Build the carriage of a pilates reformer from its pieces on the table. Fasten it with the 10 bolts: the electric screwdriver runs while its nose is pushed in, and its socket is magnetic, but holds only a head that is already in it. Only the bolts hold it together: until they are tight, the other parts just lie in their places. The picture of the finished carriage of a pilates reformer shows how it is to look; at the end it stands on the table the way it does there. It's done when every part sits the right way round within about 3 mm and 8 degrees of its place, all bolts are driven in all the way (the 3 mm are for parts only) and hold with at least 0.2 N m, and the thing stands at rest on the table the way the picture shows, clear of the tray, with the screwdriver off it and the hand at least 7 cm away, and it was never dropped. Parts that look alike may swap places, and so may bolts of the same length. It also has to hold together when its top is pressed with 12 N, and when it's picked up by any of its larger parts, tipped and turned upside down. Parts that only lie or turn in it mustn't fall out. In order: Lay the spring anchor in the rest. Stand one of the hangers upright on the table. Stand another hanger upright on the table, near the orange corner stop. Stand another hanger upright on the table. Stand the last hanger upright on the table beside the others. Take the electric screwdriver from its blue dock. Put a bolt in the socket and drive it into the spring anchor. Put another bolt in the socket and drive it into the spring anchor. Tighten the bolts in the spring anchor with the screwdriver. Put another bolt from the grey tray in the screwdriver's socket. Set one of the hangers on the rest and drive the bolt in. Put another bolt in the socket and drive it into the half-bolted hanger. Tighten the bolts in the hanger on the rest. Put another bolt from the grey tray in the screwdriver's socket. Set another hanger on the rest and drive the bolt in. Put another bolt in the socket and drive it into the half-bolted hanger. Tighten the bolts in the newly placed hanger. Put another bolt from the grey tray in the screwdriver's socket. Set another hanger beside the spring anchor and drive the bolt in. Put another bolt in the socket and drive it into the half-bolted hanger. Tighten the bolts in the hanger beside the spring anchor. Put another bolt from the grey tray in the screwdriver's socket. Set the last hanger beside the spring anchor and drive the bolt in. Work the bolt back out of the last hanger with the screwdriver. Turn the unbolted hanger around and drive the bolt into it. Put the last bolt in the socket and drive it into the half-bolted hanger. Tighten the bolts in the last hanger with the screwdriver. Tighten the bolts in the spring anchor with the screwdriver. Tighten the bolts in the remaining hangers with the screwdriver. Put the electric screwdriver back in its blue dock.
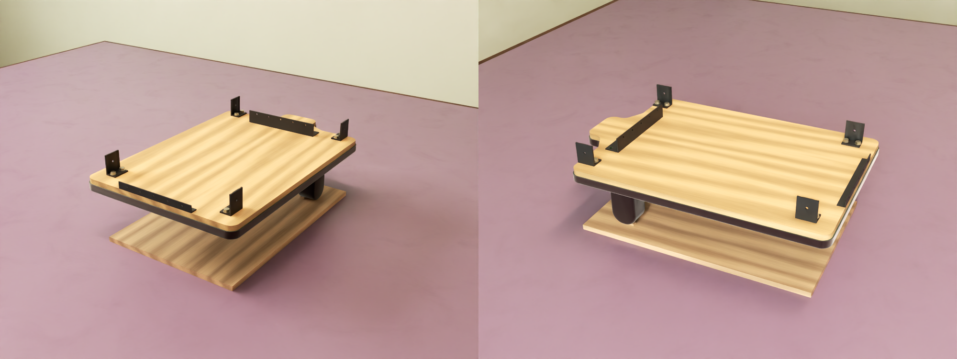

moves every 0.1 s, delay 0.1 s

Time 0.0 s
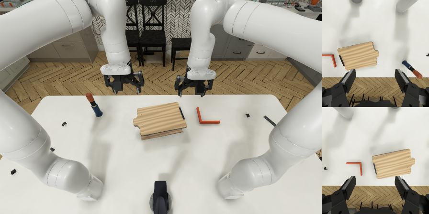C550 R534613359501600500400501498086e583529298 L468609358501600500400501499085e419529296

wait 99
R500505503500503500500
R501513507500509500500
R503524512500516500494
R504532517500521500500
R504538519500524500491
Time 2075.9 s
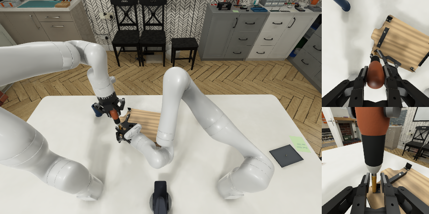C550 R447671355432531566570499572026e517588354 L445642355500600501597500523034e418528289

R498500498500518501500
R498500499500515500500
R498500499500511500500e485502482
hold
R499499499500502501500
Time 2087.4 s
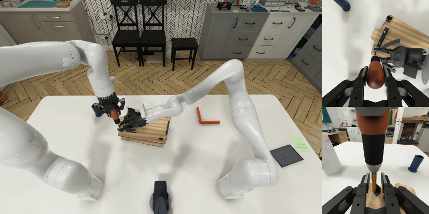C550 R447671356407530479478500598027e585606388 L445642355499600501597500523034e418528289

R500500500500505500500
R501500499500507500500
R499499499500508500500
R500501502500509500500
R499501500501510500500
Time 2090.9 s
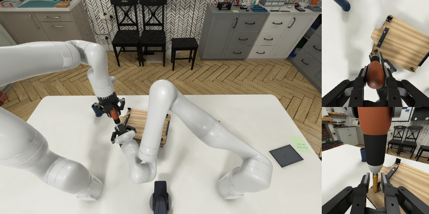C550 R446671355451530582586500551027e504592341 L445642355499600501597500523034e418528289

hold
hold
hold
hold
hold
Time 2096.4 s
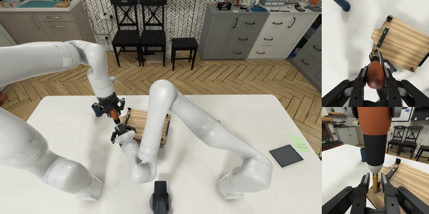C550 R446671355451530582586500551027e504592341 L445642355500600501597500523034e418528289

hold
hold
hold
hold
hold
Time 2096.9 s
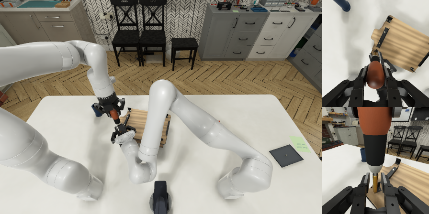C550 R446671355451530582586500551027e504592341 L445642355500600501597500523034e418528289

hold
hold
hold
hold
hold
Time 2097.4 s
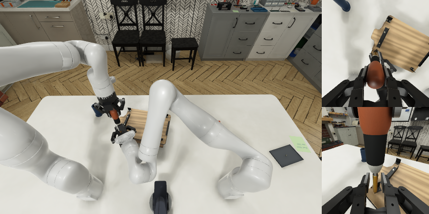C550 R446671355451530582586500551027e504592341 L445642355499600501597500523034e418528289

R500500500500500500473
hold
hold
hold
hold
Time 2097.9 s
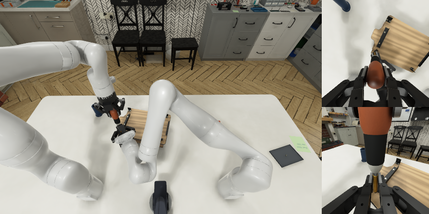C550 R446671355451530582586500551010e504592341 L445642355500600501597500523034e418528289

hold
hold
hold
hold
hold
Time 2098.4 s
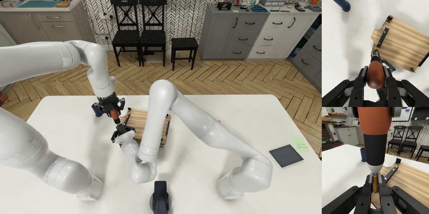C550 R446671355451530582586500551010e504592341 L445642355499600501597500523034e418528289

hold
hold
hold
hold
hold
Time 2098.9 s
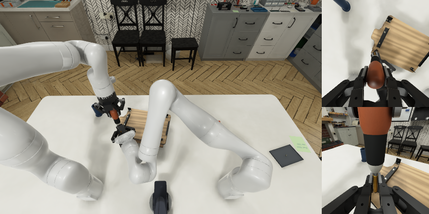C550 R446671355451531582586500551010e504592341 L445642355499600501597500523034e418528289

hold
hold
hold
hold
hold
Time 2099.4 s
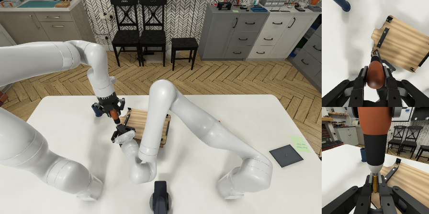C550 R446671355451530582586500551010e504592341 L445642355499600501597500523034e418528289

hold
hold
hold
hold
hold
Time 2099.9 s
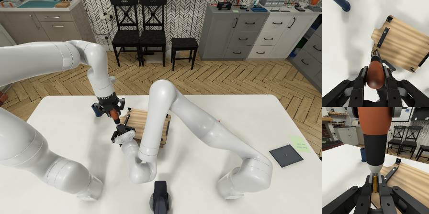C550 R446671355451530582586500551010e504592341 L445642355499600501597500523034e418528289

hold
hold
hold
hold
hold
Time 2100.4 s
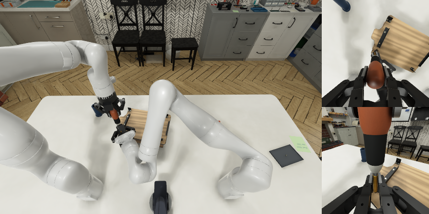C550 R446671355451531582586500551010e504592341 L445642355499600501597501523034e418528289

hold
hold
hold
hold
R500499500
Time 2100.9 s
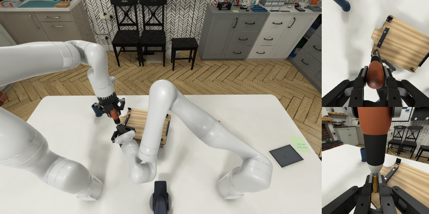C550 R446671355451530582586500551010e504592341 L445642355499600501597501523034e418528289

hold
R500499500500498500500
R500499500501497500500
R500499500501495500500
R500499500500493500500
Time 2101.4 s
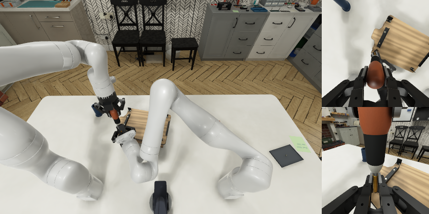C550 R446671355449530580584500554010e505591342 L445642355499600501597501523034e419528289

R500499500500492500500
R500499500500491500500
R500499500500491500500
R500500500500492499500
R500500500500492499500
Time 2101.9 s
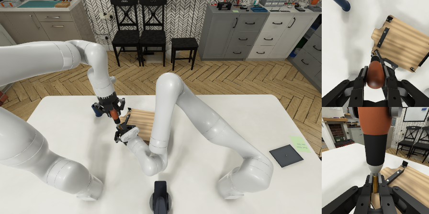C550 R446671355438530572576500566010e510588347 L445642355499600500597501523034e419528289

R500500500500492500500
R500500500500492500500
R501500500500492500500
R501500501500492499500e515497513
R501500501501492499500
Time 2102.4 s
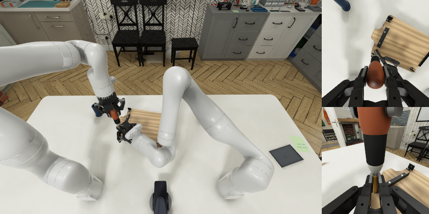C550 R446671355426530560563500577010e517586352 L445642355499600500597500523034e418528289

R501500500500493499500
R501500500500495499500
hold
hold
hold
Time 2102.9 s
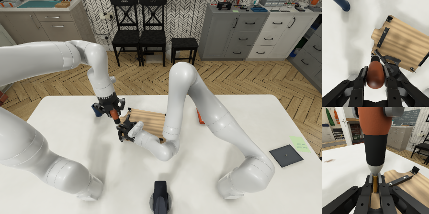C550 R447671355421530554556500583010e523585357 L445642355500600501597500523034e418528289

hold
hold
hold
hold
hold
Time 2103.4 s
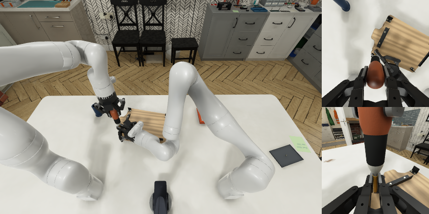C550 R447671355421531554556500583010e523584357 L445642355500600501597500523034e418528289

hold
hold
hold
hold
hold
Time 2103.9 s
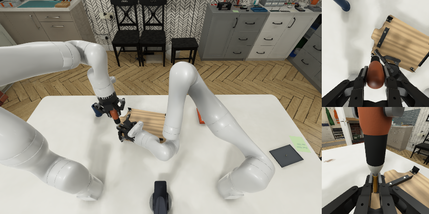C550 R447671355421531554556500583010e523584357 L445642355500600501597500523034e418528289

hold
hold
hold
hold
hold
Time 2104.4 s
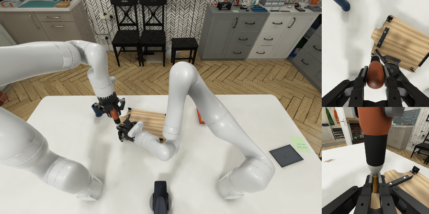C550 R447671355421531554556500583010e523584357 L445642355499600501597500523034e419528289

hold
hold
hold
hold
hold
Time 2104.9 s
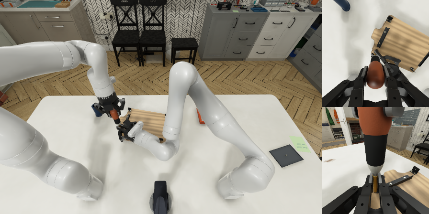C550 R447671355421531554556500583010e523584357 L445642355500600501597500523034e419528289

hold
hold
R500500500501500500516
hold
hold
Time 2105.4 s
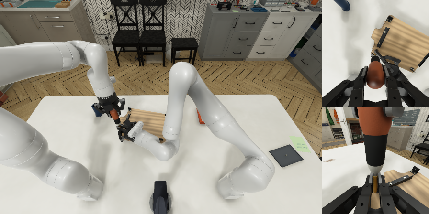C550 R447671355421530554556499583016e523584357 L445642355499600501597500523034e418528289

R500500499
hold
hold
hold
hold
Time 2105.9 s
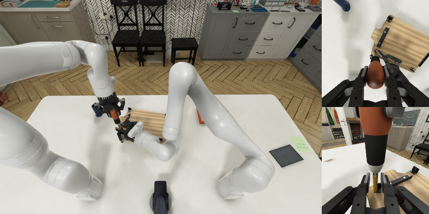C550 R447671355421530554556499583026e523584356 L445642355499600501597500523034e418528289

hold
hold
hold
hold
hold
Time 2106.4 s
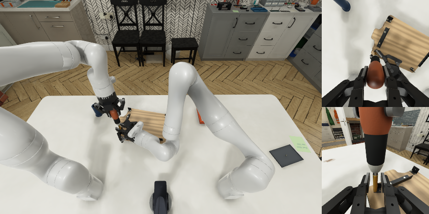C550 R447671355421530554556499583026e523584357 L445642355499600501597500523034e418528289

hold
hold
hold
hold
hold
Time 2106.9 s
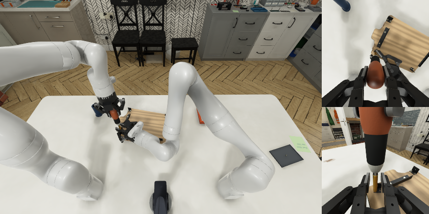C550 R447671355421530554556499583026e523584357 L445642355499600501597500523034e418528289

hold
hold
hold
hold
hold
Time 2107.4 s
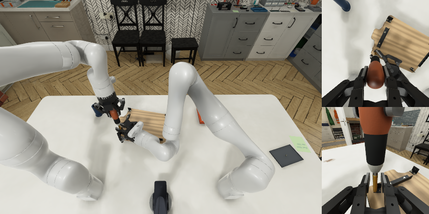C550 R447671355421530554556499583026e523584357 L445642355499600501597500523034e418528289

hold
hold
hold
hold
hold
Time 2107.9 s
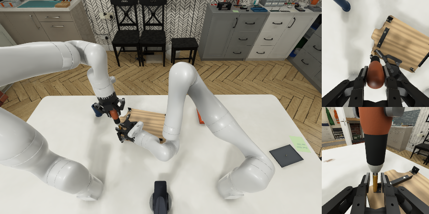C550 R447671355421530554556499583026e523584357 L445642355499600501597500523034e418528289

hold
hold
R500500500500500500474
hold
hold
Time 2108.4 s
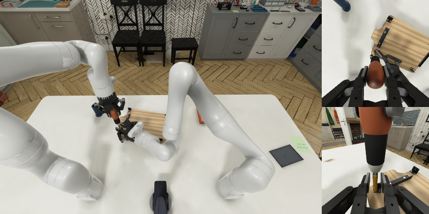C550 R447671355421530554556499583016e523584357 L445642355499600501597500523034e418528289

hold
R500500500500500500500
hold
hold
hold
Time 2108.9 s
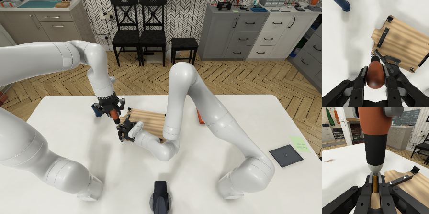C550 R447671355421530553556500583010e523585357 L445642355499600501597500523034e418528289

hold
hold
hold
hold
hold
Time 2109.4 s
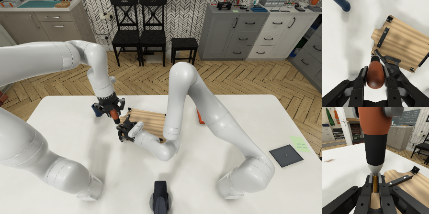C550 R447671355421530553556500583010e523585357 L445642355499600501597500523034e418528289

hold
hold
hold
hold
hold
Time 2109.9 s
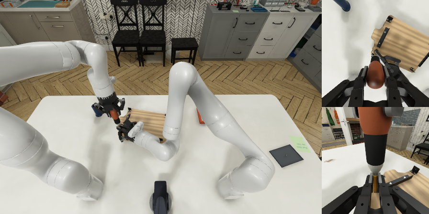C550 R447671355421530553556500583010e523585357 L445642355499600501597500523034e418528289

hold
hold
hold
hold
hold
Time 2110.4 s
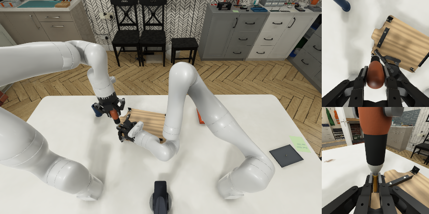C550 R447671355421530553556500583010e523585357 L445642355499600501597500523034e418528289

hold
hold
hold
hold
hold
